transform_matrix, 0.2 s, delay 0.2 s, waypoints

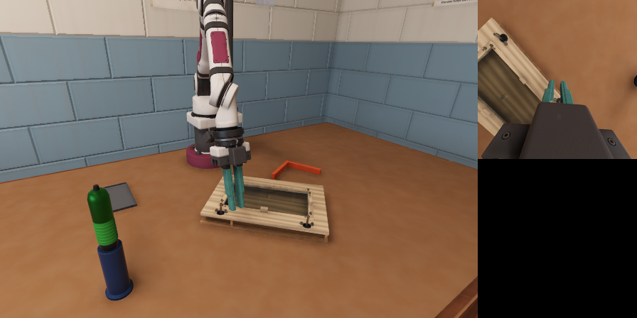R 434 -132 87, 24 0 -97, 2 -100 1, 12. Camera 873 -397 426, -78 48 -40, 52 86 2
matrix: 0.970 0.016 0.243 0.434 0.017 -1.000 -0.005 -0.132 0.243 0.009 -0.970 0.087; gripper: 0.012

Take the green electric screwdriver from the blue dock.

matrix: 0.967 0.011 0.254 0.441 0.012 -1.000 -0.001 -0.133 0.254 0.004 -0.967 0.077
